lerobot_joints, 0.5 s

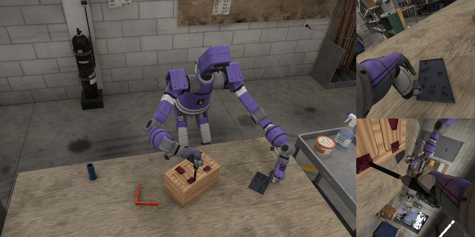R joints 76 38 -19 77 97 -67 -130, 675 -213 298, 89 30 -34, -34 94 -9, 0, tips 65 96 78, 21 30 73, 6 27 61, -11 24 59. L joints 78 26 -23 40 69 -64 -37, 652 262 36, -11 -25 -96, -90 44 -1, 7, tips 18 -31 106, 18 -63 108, 7 -44 74, -10 -40 66. Torso joints 418. Base. Camera 1487 -604 1386, -73 22 -64, 27 96 3
{"right_j1.pos": 75.8, "right_j2.pos": 38.1, "right_j3.pos": -18.5, "right_j4.pos": 77.3, "right_j5.pos": 97.0, "right_j6.pos": -67.0, "right_j7.pos": -130.0, "right_grip.pos": 0, "right_thumb_x.pos": 64.8, "right_thumb_y.pos": 95.9, "right_thumb_z.pos": 78.3, "right_index_x.pos": 21.0, "right_index_y.pos": 29.8, "right_index_z.pos": 72.6, "right_middle_x.pos": 6.0, "right_middle_y.pos": 27.1, "right_middle_z.pos": 60.6, "right_ring_x.pos": -11.3, "right_ring_y.pos": 24.2, "right_ring_z.pos": 58.8, "left_j1.pos": 77.6, "left_j2.pos": 26.2, "left_j3.pos": -22.8, "left_j4.pos": 39.7, "left_j5.pos": 68.9, "left_j6.pos": -64.2, "left_j7.pos": -36.5, "left_grip.pos": 7, "left_thumb_x.pos": 17.9, "left_thumb_y.pos": -31.1, "left_thumb_z.pos": 105.9, "left_index_x.pos": 17.8, "left_index_y.pos": -63.0, "left_index_z.pos": 107.5, "left_middle_x.pos": 6.6, "left_middle_y.pos": -43.5, "left_middle_z.pos": 74.0, "left_ring_x.pos": -9.7, "left_ring_y.pos": -40.3, "left_ring_z.pos": 66.1, "t1.pos": 417.9, "forward.pos": 0.0, "left.pos": 0.0, "turn_left.pos": 0.0}

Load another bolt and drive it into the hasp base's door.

{"right_j1.pos": 75.1, "right_j2.pos": 37.9, "right_j3.pos": -18.3, "right_j4.pos": 77.0, "right_j5.pos": 97.1, "right_j6.pos": -66.7, "right_j7.pos": -131.0, "right_grip.pos": 0, "right_thumb_x.pos": 64.6, "right_thumb_y.pos": 95.2, "right_thumb_z.pos": 80.2, "right_index_x.pos": 21.1, "right_index_y.pos": 29.6, "right_index_z.pos": 67.2, "right_middle_x.pos": 5.5, "right_middle_y.pos": 30.4, "right_middle_z.pos": 59.4, "right_ring_x.pos": -11.3, "right_ring_y.pos": 27.0, "right_ring_z.pos": 52.8, "left_j1.pos": 77.7, "left_j2.pos": 26.1, "left_j3.pos": -22.9, "left_j4.pos": 39.5, "left_j5.pos": 68.9, "left_j6.pos": -64.1, "left_j7.pos": -36.6, "left_grip.pos": 8, "left_thumb_x.pos": 18.1, "left_thumb_y.pos": -30.8, "left_thumb_z.pos": 106.7, "left_index_x.pos": 18.4, "left_index_y.pos": -62.5, "left_index_z.pos": 107.5, "left_middle_x.pos": 6.6, "left_middle_y.pos": -43.6, "left_middle_z.pos": 73.7, "left_ring_x.pos": -9.7, "left_ring_y.pos": -40.3, "left_ring_z.pos": 65.6, "t1.pos": 417.7, "forward.pos": -0.2, "left.pos": 0.0, "turn_left.pos": 0.0}
